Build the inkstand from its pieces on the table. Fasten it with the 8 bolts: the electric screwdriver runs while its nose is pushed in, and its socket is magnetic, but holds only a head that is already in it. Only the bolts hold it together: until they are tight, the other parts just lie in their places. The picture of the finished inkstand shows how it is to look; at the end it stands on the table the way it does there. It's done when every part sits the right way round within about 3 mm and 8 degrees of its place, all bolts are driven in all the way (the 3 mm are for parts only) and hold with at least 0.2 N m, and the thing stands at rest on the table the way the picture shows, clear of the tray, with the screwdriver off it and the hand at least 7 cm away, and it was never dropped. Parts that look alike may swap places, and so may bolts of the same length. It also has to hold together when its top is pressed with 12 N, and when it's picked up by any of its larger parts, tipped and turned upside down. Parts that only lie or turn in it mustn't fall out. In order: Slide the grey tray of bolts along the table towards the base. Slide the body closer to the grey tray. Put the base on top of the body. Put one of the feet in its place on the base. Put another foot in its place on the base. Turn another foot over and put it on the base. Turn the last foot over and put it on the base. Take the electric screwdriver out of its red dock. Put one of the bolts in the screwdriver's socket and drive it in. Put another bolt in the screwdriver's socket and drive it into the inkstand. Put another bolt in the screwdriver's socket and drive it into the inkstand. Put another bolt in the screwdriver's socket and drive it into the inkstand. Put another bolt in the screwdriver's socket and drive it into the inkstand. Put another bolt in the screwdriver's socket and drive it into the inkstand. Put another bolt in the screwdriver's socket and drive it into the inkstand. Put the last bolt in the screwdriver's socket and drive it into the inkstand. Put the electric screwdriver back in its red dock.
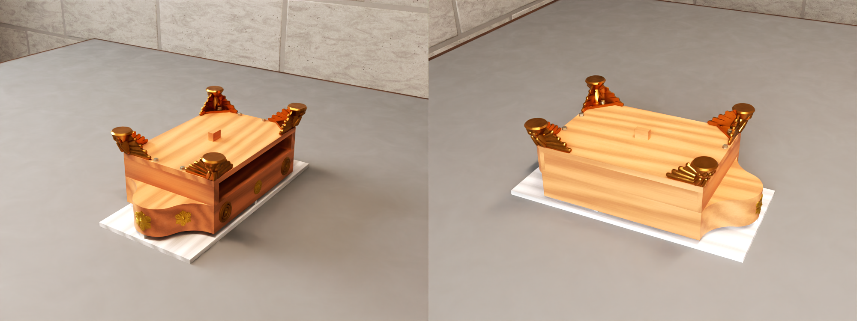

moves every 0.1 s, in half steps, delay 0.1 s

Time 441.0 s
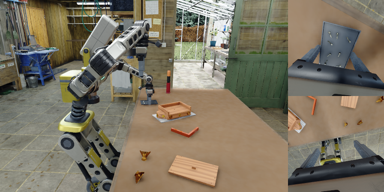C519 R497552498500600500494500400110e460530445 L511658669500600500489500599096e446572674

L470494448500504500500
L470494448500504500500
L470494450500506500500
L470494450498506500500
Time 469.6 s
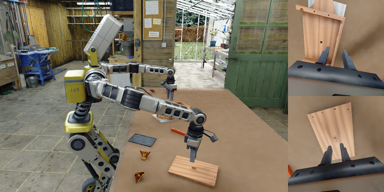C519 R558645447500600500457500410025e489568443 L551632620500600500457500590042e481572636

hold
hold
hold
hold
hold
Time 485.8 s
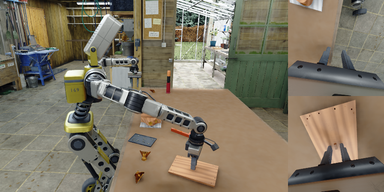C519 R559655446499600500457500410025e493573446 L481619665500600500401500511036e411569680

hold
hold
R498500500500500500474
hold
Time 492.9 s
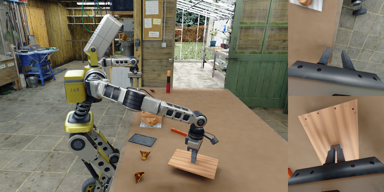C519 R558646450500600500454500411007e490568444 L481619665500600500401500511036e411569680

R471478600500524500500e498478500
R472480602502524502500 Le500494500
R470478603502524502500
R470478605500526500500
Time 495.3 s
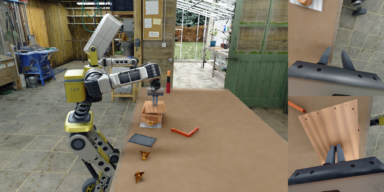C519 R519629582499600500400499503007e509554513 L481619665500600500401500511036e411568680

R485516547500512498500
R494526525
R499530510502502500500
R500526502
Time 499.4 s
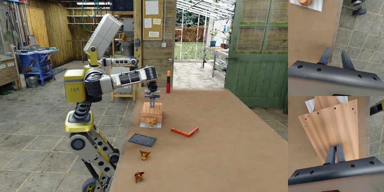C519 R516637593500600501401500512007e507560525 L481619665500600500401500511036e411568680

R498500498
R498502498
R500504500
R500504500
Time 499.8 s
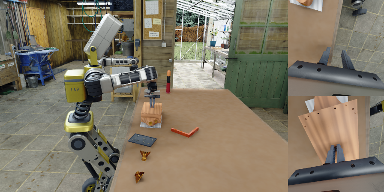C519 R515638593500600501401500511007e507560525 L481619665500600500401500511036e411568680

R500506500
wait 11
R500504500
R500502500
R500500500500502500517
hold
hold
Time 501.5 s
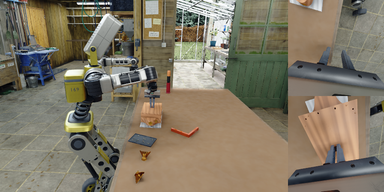C519 R515638593500600501401500512012e507560525 L481619665500600500401500511036e411568680

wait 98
R500498500
R500482500
R502464498
R503450484502502502500
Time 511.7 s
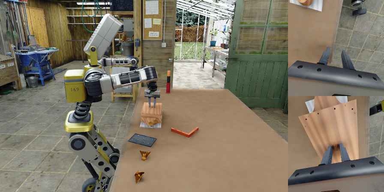C519 R516635593500600501401500512024e507558524 L481619665500600500401500511036e411568680

R501450464504504504500
R503472434506508504500e514468421
R505496407508512505500
R506506395511514507500
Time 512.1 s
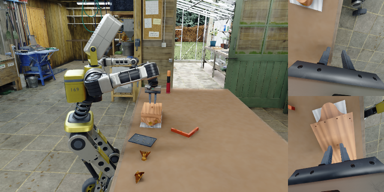C519 R516627586499600504401498515024e509553514 L481619665500600500401500511036e411569680

R506506393511516507500
R504508393509516507500
R504508393508514505494e485500385
R506508395508514505500
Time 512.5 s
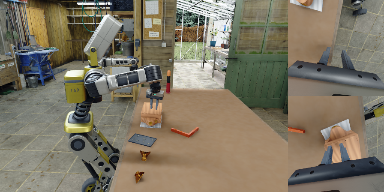C519 R517629563495599512404492526024e510552488 L481619665500600500401500511036e411569680

R506508397508514503500
R505508409506514504500
R504506425504512504500
R502504446502508502500
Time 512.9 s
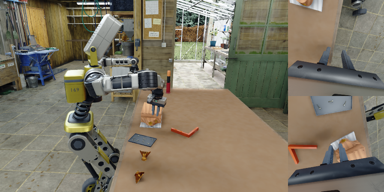C519 R518630541494598519407487536018e503554464 L481619665500600500401500511036e411569680

R501504462
R502502468500504500500
R503502462500506502500
R505504437502510502500e462506451
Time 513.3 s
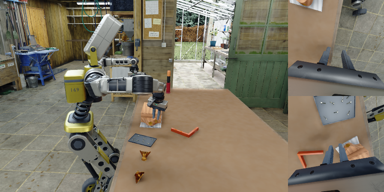C519 R519631531494598521409486539018e498556455 L481619665500600500401500511036e411569680

R508506413504514502500
R506506399504516502500
R506508393502516500500
R506508393502516500500
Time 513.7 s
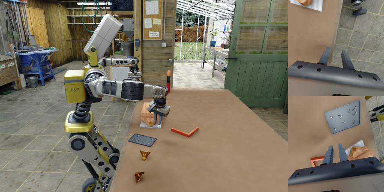C519 R520632514495597524414483548018e487559441 L481619665500600500401500511036e411569680

R506508393500516500500
R508508391500518500500
R510508391500518500500
R510510391498516500500
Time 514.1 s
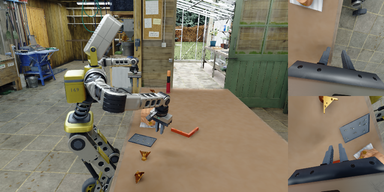C519 R522634491498597526420483558018e470566429 L481619665500600500401500511036e411569680

R510510389496516500500
R508510389496518498500
R508510389496518498500
R508508389494516498500e467520492
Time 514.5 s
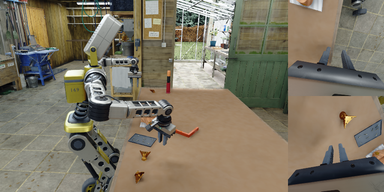C519 R524636467502597525428484568018e457571425 L481619665500600500401500511036e411569680

R508508389494516498500 Le500496500
R508510389494516500500e484512497
R510510387492516499500 Le500494500
R508510389490516499500e498508500
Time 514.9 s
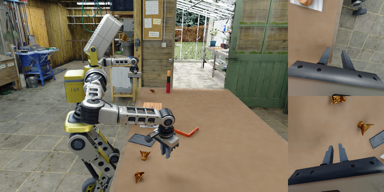C519 R525638442505598521437487577018e451573424 L481619665500600500401500511036e411569680

R508506389490516499500 Le500492500
R506508387490516499500e512502503
R508506389488516499500
R506510389486516499500
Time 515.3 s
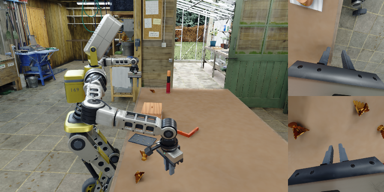C519 R527639418508599514447493584018e452573424 L481619665500600500401500511036e411569680

R510508391486514499500
R509506403488514499500
R508504419490512499500
R504504442492508499500
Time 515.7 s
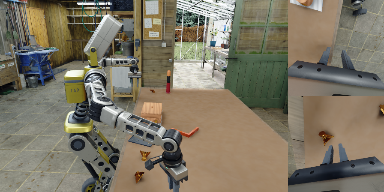C519 R528641395510599504457501590018e460571426 L481619665500600500401500511036e411569680

R503504464
R503502482498502500500
hold
hold
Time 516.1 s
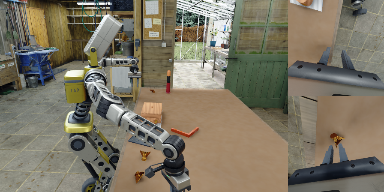C519 R528641386510599500460504592018e467570428 L481619665500600500401500511036e411569680

hold
hold
hold
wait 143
R502508500
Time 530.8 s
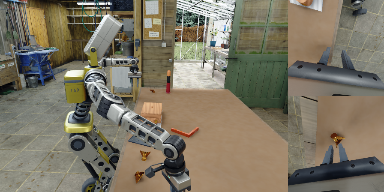C519 R529642386510600500460504592018e467570428 L481619665500600500401500511036e411569680

R504522500498500496500
R504534500498498496500
R504536498498498496500
R504534498
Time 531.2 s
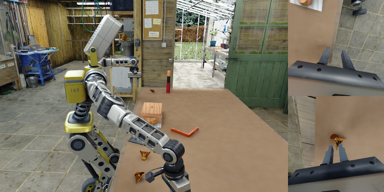C519 R529647386512599499460506591018e468571429 L481619665500600500401500511036e411569680

R504530500
R504520500
R502508500
hold
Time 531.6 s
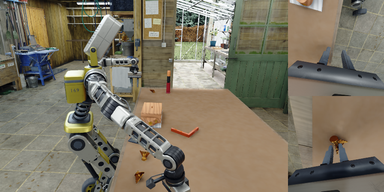C519 R530652386512599498460506591018e471573430 L481619665500600500401500511036e411569680

hold
R500500500500500500482
hold
hold
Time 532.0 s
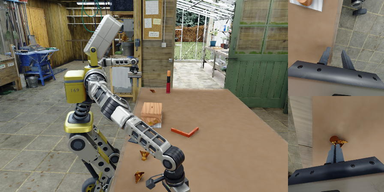C519 R530652386513599499460506591003e471573430 L481619665500600500401500511036e411569680

hold
hold
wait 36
R500488500 L504498494500506498500
R500470500 L509496483498512498500
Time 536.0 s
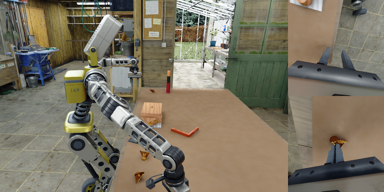C519 R530652386513599499460506591003e471573430 L481619665500600500401500511036e411569680

R501452508500502502500 L516494471496522496500
R500444520500506504500 L521490458494532494500e518490501
R498454548501512508500e459492483 L528486444491542491500
R494470581499520512500 L535486435489550489500e534492499
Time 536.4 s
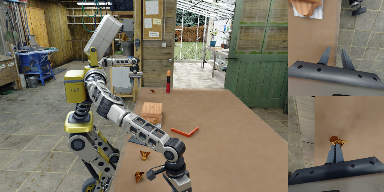C519 R530643387511599498461506592003e467570428 L484618659502600497404503527036e413568680

R493480597497526516500e467508488 L539484429489554489500
R494482605499528518500 L539482427489556489500e544490497
R492486605499528518500e502506500 L535486427487556489500
R494484609501528518500 L535482427487556489500e548488492
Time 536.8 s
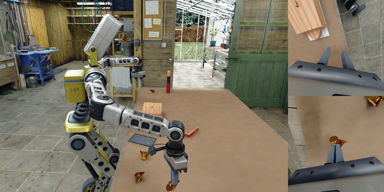C519 R529638407500600496478504597003e460569426 L492615644507599487422514561036e422568679

R492486607500528520500e523504506 L533486427489556489500
R496482611501528518500 L534480425489556487500e553490486
R494486609500528520500e537500513 L534484425487554489500
R496480611499528518500 L537480427487554489500e559490480
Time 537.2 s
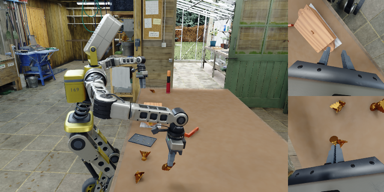C519 R527635430486599496498503600003e464568427 L499611628508597476456525586036e433568677

R494486609500528520500 L535486429489556489500
R496482609501528518500 L535480427489556487500
R494482609499528518500 L533484427489556489500
R498480610499528518500 L533482427489556489500
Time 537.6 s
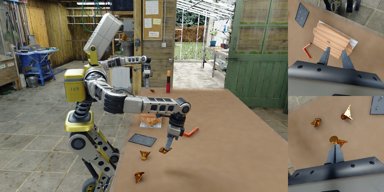C519 R526630456471596501520505598003e476566433 L508606610502593464502536593036e450567670

R498482610499528518500 L531482426487556489500
R494482609499530518500e551486540 L531482427487554489500e563498453
R494482609499530518500 L531482427489554487500
R496480611499528518500 L531480429489556487500
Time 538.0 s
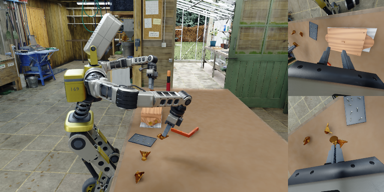C519 R525627477461592506537510592003e485564439 L514603596494590457537542583036e461567662

R496482611499528518500 L529484434489552489500
R496482609499528518500 L526488440489548491506
R496480609501528518500e540492551 L520492448491540491500
R496482611501528516500 L515498457493532492500
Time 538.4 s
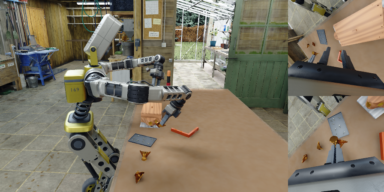C519 R524623501451586514554517583003e496563450 L520600582483587454569543558038e473568649

R496482609499528516500 L508510467496520494500e518500471
R496480609499528518500 L500522474498510496500
R498480608499528518500e532498558 L497526482
R498480610499528518500 L495520488500500500500e502510498
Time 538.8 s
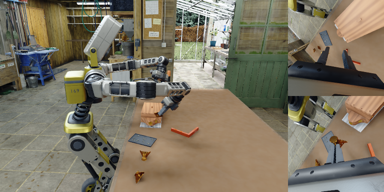C519 R524619525444579525567525570003e503563462 L522602574479587455580542544042e478569642

R496482611499528518500e525500560 L496512494
R496482609499528518500
R499480598499526514500
R498486584499522512500
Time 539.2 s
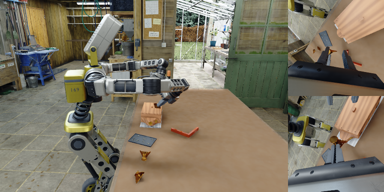C519 R523615549440571536576536554003e509562475 L522604572479587455580542544042e478570642

R501488564501516510500
R501492542500512506500
R500496522500506504500
L500500500
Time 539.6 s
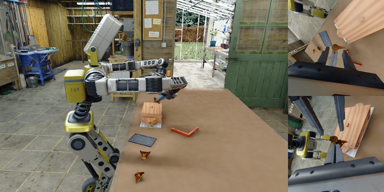C519 R523612563440567544579542544003e511563484 L522604572479587455580542544042e478570642

hold
hold
hold
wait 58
L500504498
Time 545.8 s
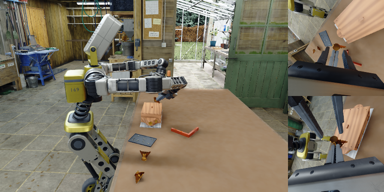C519 R523612564440567544579543543003e511563484 L522604572479587455580542544042e478570642

L498514496502502500500
L495522492502504500500
L493524490502504498500
L493522490
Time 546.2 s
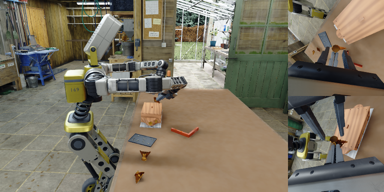C519 R523612564440567544579543543003e511563484 L521608571479587456580541543042e478571642

L495518492
L498514494
L498508496
hold
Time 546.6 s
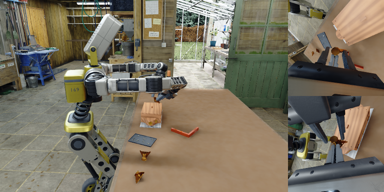C519 R523612564440567544579543543003e511563484 L520611570479587456581541542042e478573641

hold
L500500500500500500460
L500500500500500500460
L500500500500500500490
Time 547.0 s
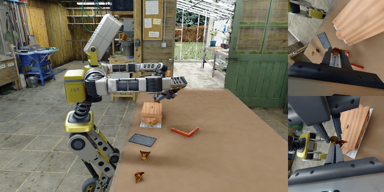C519 R523612564440567544579543543003e511563484 L520611570479587456581541542027e478573641

L500500500500500500490
L500500500500500500490
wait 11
R500500500500500500515
hold
hold
L500498500
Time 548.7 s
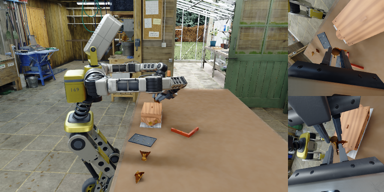C519 R523612564440567544579543543018e511563484 L520612570479587456581541542027e478573641

R502498498
R506494496
R510488493
R517482487
R523476482
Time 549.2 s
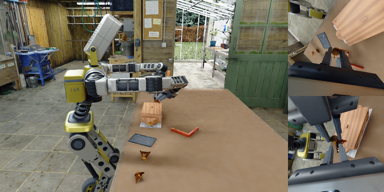C519 R524610563440567544579543543018e511563484 L520611570479587456581541542027e478573641

R527470480
R525474482
R513486491
hold
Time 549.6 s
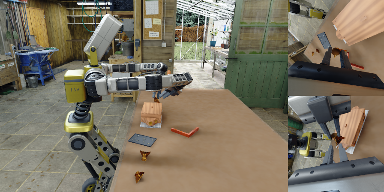C519 R530605559440567544579543543018e511561485 L520611570479587456581541542027e478573641

hold
hold
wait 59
R499502492506496496500 L502494504
R496506478511488489500 L503486508
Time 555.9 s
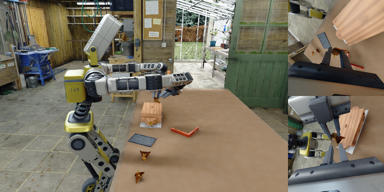C519 R530605559440567544579542544018e511561484 L520611570479587456581541542027e478573641

R491514459521476480500 L500486520504504498500
R485518439530464470500 L491494535508512493500
R482524423535456463500 L482504552509518491500
R482526415539452459500 L475514564511522487500
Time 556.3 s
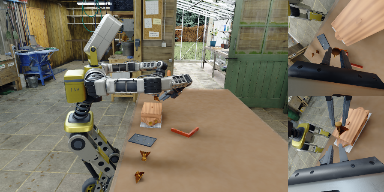C519 R528608551442569544575524561018e509563475 L520609574479589460583538540027e477572643

R479526413541448459500 L471518570515526487500
R479526413541446459500 L471520570515526487500e467492543
R479526411539444459500 L471520568515526485500
R481528411537444459500 L471520570515526485500
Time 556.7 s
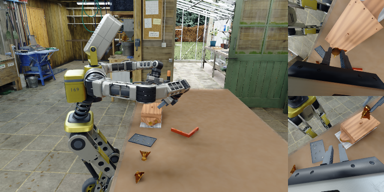C519 R523613532447572545547481586018e501567457 L514613589482594472593526527027e471571652

R481530411537442459500 L473520570515526487500
R481528411535442459500 L475518570515526487500
R479526409535442461500 L473518570515526485500
R479526409535440461500 L473516568513524485500
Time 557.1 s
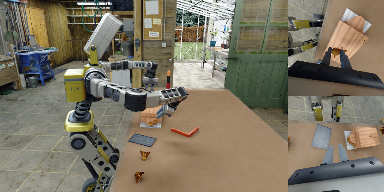C519 R519620511452576544492447584018e487571441 L507618606490599487599511508027e459571664

R481526409533438461500 L477516562513522487500
R479528409531438462500 L480514554511520489500
R481528411531436464500 L485518541509516491500
R479528409532436466500 L490524527506510496500
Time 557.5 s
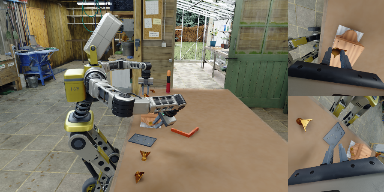C519 R515625493455578542448438559018e478571434 L503621617498600496600502494027e452571669

R481528407532436466500 L495528514504506498500
R479528407532434468500 L498530506
R479528407532434468500 L500526500
R479528409532434468500e465504485 L500520500
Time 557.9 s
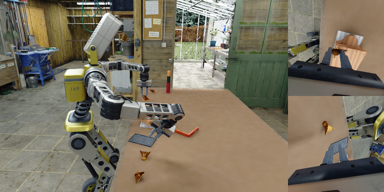C519 R510632471455580539414450505018e467571428 L501628621500600499599500489027e448574671

R479526407532432470500 L500512500e500498502
R477526409532432472500
R477526409532434474500
R479526411530434474500
